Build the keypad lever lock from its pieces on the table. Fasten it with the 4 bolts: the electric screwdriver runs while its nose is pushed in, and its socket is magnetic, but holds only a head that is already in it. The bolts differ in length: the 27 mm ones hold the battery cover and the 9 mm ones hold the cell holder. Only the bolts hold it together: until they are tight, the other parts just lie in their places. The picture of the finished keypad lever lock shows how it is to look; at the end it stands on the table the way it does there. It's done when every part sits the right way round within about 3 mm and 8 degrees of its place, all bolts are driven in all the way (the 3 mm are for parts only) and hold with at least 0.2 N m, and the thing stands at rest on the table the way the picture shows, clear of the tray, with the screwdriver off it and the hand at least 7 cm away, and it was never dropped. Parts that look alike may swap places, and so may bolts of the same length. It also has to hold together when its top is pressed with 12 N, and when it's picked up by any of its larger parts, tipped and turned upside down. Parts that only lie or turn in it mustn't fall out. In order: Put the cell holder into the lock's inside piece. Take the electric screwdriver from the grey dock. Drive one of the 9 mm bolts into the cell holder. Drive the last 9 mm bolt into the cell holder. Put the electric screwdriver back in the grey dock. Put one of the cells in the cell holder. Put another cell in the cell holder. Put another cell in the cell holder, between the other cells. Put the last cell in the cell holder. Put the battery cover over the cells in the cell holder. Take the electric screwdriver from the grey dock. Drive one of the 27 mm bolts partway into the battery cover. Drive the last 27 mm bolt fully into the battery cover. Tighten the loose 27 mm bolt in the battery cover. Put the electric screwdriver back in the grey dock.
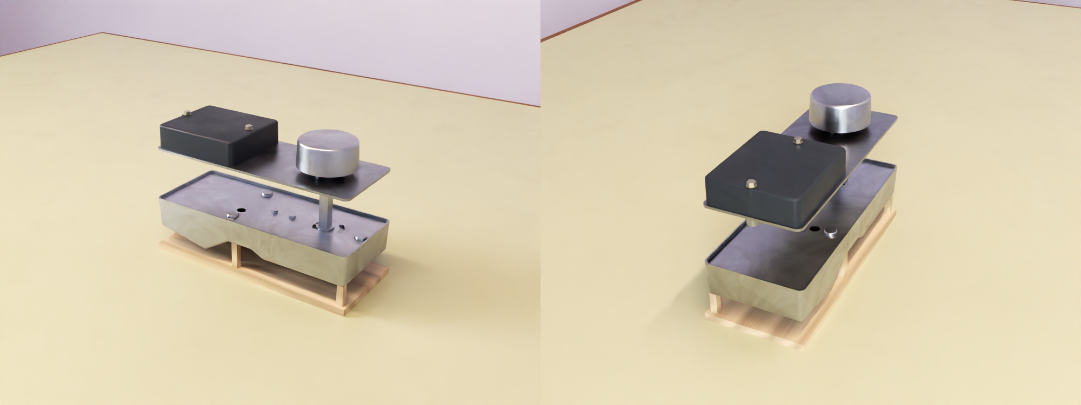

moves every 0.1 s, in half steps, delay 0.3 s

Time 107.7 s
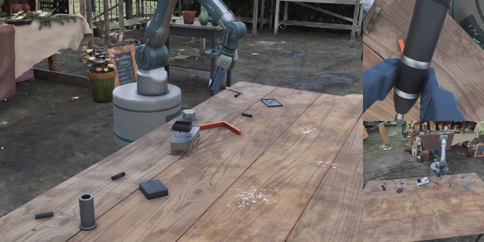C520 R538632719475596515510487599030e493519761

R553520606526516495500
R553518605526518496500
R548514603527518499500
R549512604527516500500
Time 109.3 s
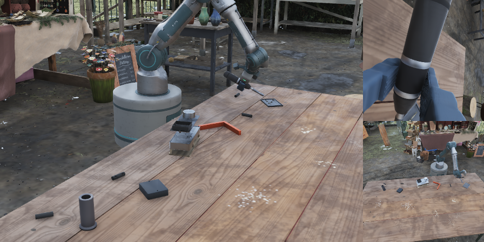C520 R579649802490563577552437558030e527535768

R505514506
hold
hold
hold
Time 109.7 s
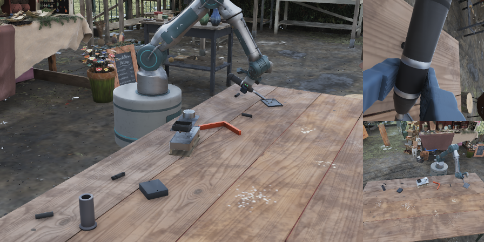C520 R583655809492558581556436552030e533541769

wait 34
R499496498
R506498498500504500500
R515500496500510500500
R518500497500512500500
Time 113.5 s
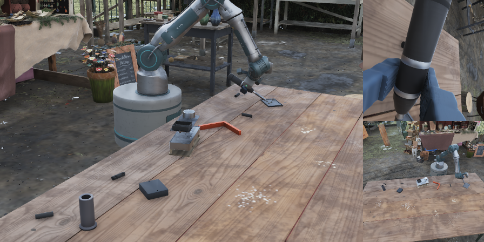C520 R584655809492558581556436552030e533541770

R516500495500510500500
R510498497500506500500
hold
hold
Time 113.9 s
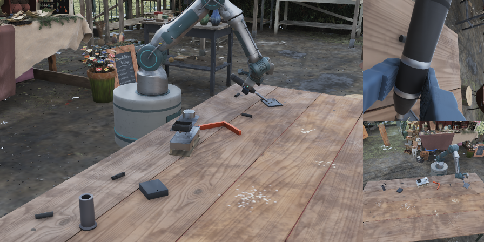C520 R587656809498558581560436548030e534541769

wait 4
R496498498
R494500500
R494502500
R496502501
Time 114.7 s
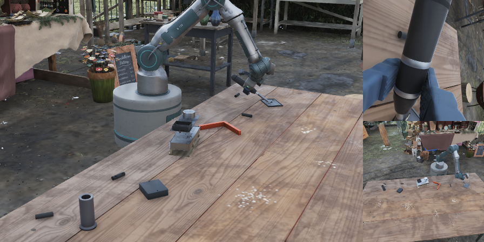C520 R588656809498558581560436547030e534542769

R497502500
R499502499
R499500499
R499500499
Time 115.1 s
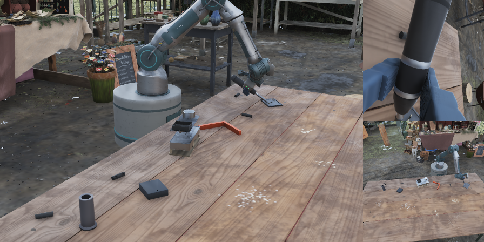C520 R587657809498558581560436547030e534542769

R497500500
R497500500
R497496500
R497494500
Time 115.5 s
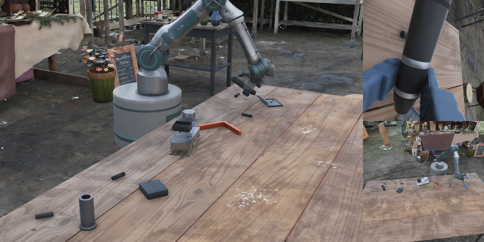C520 R588658809499558581560435548030e535543769

hold
hold
hold
hold
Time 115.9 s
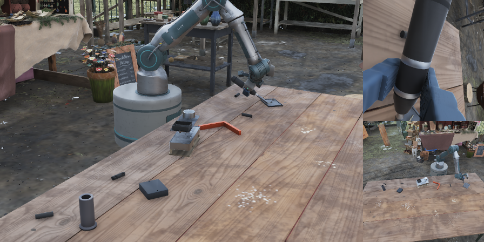C520 R588658809498558581560436547030e535543769

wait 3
R500496497501500499500
R505498493
R509498489
R513496488
R516494488
R518494490
R516496491
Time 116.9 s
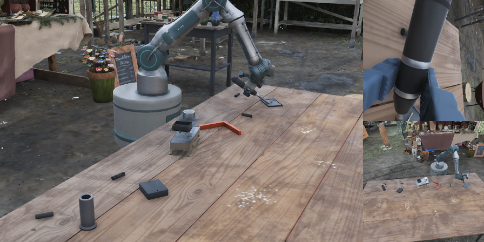C520 R589658808499558581559435547030e536544768

R516498491
R516496491
R517496493
R517496495
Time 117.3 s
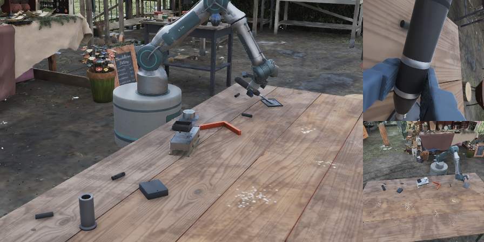C520 R593658806499558582559435547030e537546767

R517496495
R516496491
R516496488
R515496490
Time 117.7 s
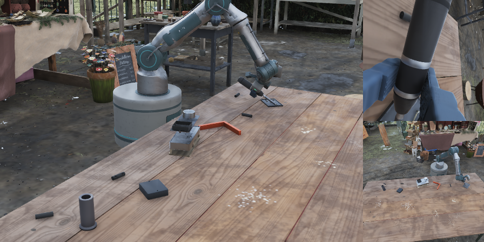C520 R597658804499558581559435547030e539548767

R510496494
hold
hold
hold
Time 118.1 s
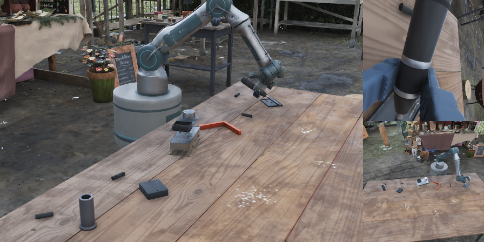C520 R601658803499558582559435547030e540549766

hold
R497496500501500501500
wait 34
R499496499
R500496497
R501498499
R501498499497498503500
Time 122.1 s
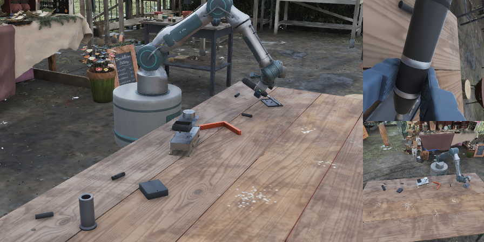C520 R601658802499558582559435547030e540550766

R500500500490494506500
R499502501482488510500
R497504503477486510500
R497504500479486510500
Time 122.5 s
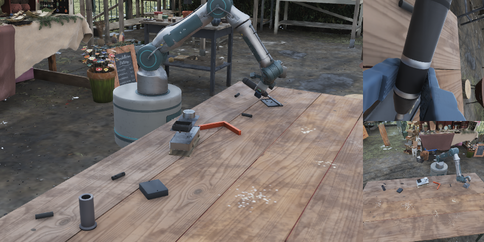C520 R602658802498559581560436548030e541550766

R499502498488490505500
hold
R500498500
hold
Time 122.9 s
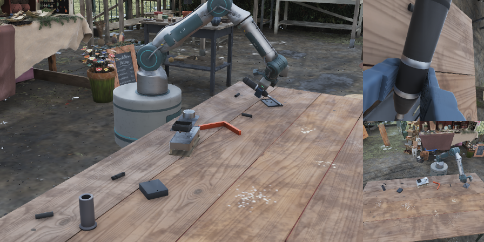C520 R601659802487570570559449562030e541549770

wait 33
R501494502
R502490503
R500486503
R491484502
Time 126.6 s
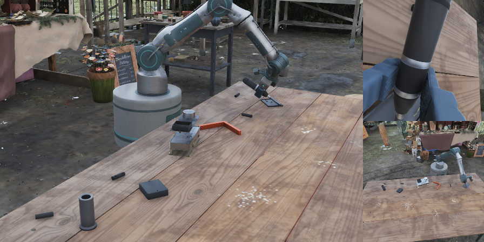C520 R601659802487570570559449563030e541549771

R484478502
R480472503
R485474504
hold
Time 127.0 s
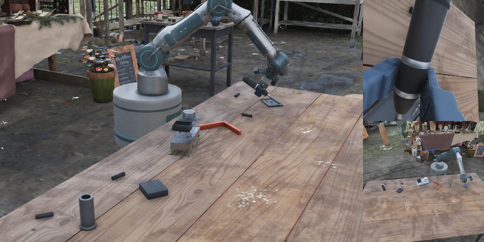C520 R600657803486570570558448563030e540547771

R497494500
hold
hold
hold
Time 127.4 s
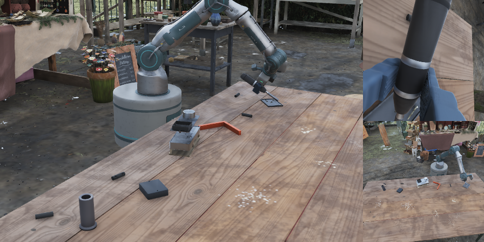C520 R599654804486570570558448563030e538545771

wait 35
R495496494500496500500
R495498486501488502500
R491500474503480500500
R488502466504472499500
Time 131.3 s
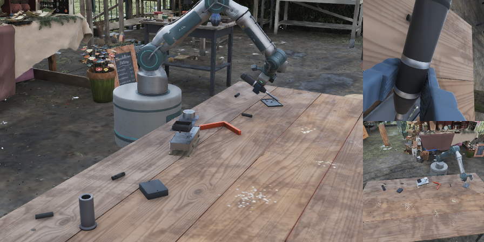C520 R598654803485570570557448564030e538545771

R485502462506468498500
R485502465504466500500
R486500471504472500500
R491498478502480499500
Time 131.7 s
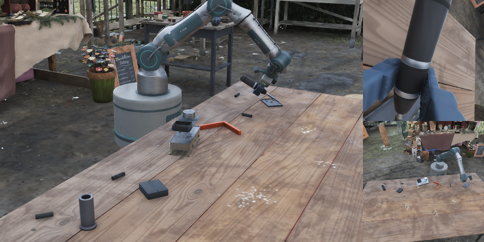C520 R597655797474568568545446571030e542550769

R493496486502488499500
hold
hold
hold
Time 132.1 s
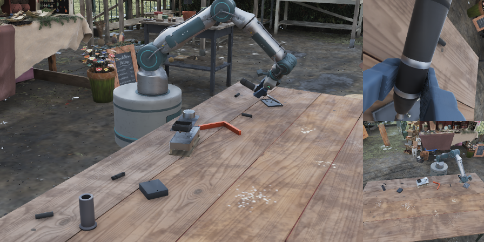C520 R595656792464567565534444576030e545555767

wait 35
R500496500
R502498499500498500500
R502502499
R499504498
R498504499
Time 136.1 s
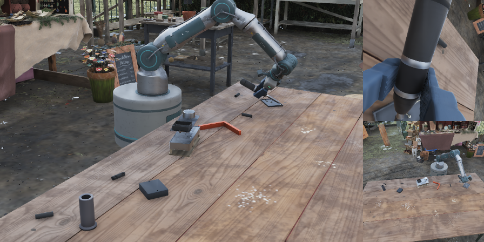C520 R595656793463566565533444576030e545555767

R497502497
R498502499
R498502499
R498502499
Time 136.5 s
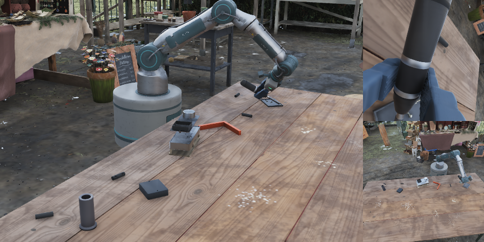C520 R595658793463566565532444576030e546556767

R498500499
hold
hold
hold
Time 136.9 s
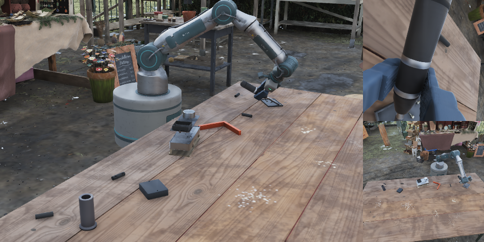C520 R595659792463566565532444576030e546557767

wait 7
R500496500
R502496501499502502500
hold
hold
hold
hold
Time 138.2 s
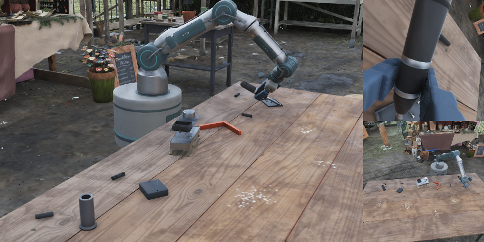C520 R596659793463567565533445576030e546557767

R498496499
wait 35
R499496498
R501496498
R501496498496498501500
R499500498485492500500
R497502497477488500500
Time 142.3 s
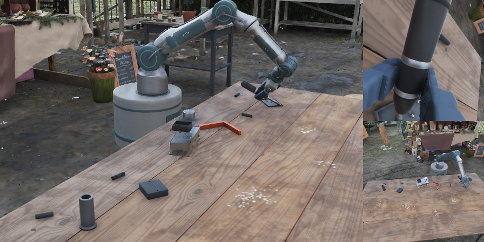C520 R596659793463567565533444576030e547558767

R497502497473486501500
R499500496478488502500
R499498496
R499498496496498499500
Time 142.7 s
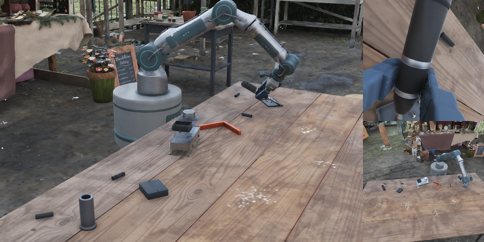C520 R596659792458574553527455585030e547556771

hold
hold
hold
hold
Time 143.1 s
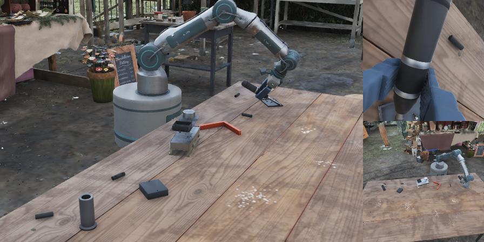C520 R596660792456576547524459588030e547556773

hold
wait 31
R499498496494498499500
R499500494484492499500
R499502494476488501500
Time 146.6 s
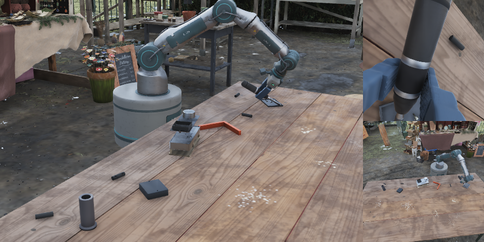C520 R596660792456576547524459588030e547556773

R499502492474486501500
R498502490474486500500
R499500490474486500500
R501500492478492501500
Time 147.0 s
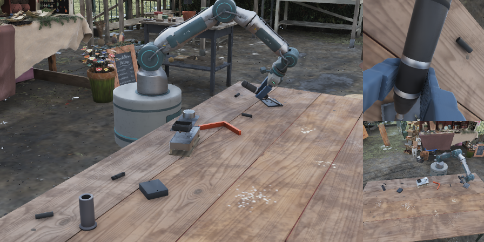C520 R595661791452582531516474595030e547555778

hold
R501498494496500498500
hold
hold
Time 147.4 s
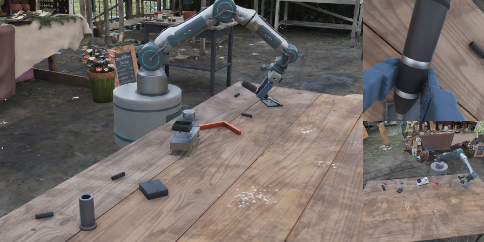C520 R595661791451585518510485598030e547555782

hold
hold
hold
hold
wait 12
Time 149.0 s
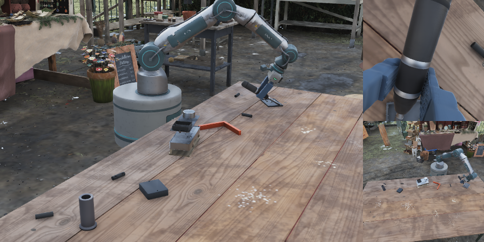C520 R595661791451585518509484598030e547555782

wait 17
R502494496
R502490494
R500486494
R494482496
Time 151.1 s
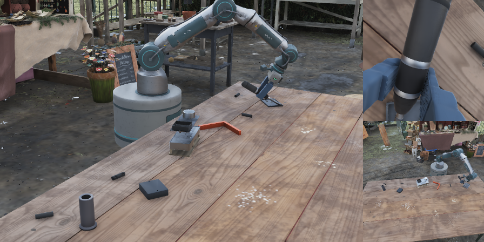C520 R595661791451585518509484598030e547555782

R488474497
R484468497
R488472497
hold
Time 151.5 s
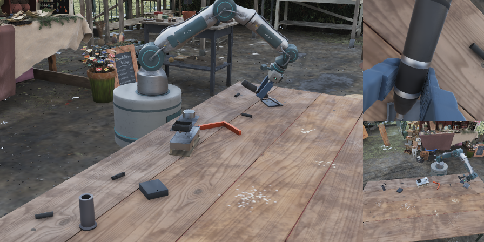C520 R595660790451585518510485598030e545553782

hold
hold
R496496500
hold
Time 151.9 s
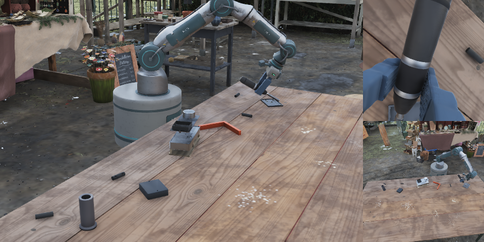C520 R593656790451585518510485598030e544550782

hold
hold
hold
hold
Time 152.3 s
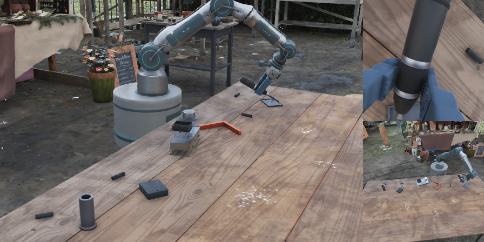C520 R593656790451585518510485598030e543550782

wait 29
R498486500504504500500
R498474502510508499500
R500464504518512496500
R501464508524514495500
R501468508528516496500
R503476508530518497500
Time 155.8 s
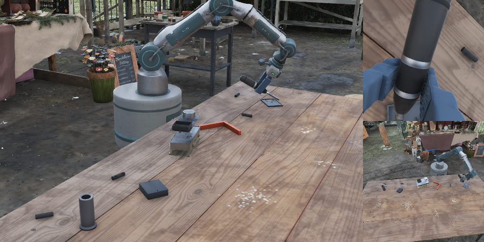C520 R593653791453585526515479597030e542548780

R503482508532520498500
R504488507532520497500
R504492507531520499500
R506496507529520498500
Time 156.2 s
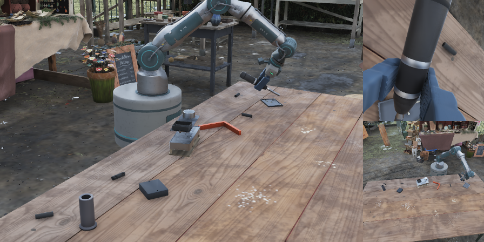C520 R594648793460578548525459588030e540547774

R506508506530520501500
R503520503528518501500
R501528504520514503500
R499528503512508502500
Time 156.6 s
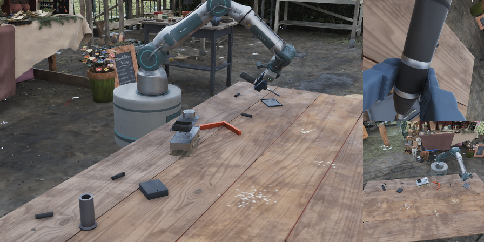C520 R596648794469566568536442573030e541549768

R496520502
hold
R497498499
hold
